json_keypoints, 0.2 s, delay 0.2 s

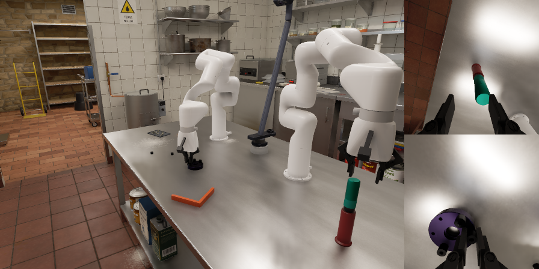R 442 -48 45, -1 0 -100, 61 -79 -1, 15. L 303 737 254, 0 0 -100, 34 -94 0, 56. Camera 1022 1076 584, -48 -82 -31, -86 51 -2
{"right": {"points": [442.6, -47.8, 164.7, 431.1, -33.5, 44.8, 452.7, -61.6, 44.6]}, "left": {"points": [303.3, 737.6, 373.8, 316.2, 701.4, 253.9, 290.1, 773.2, 253.8]}}

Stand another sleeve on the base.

{"right": {"points": [441.4, -47.5, 162.8, 425.3, -27.3, 42.9, 456.2, -67.3, 42.7]}}
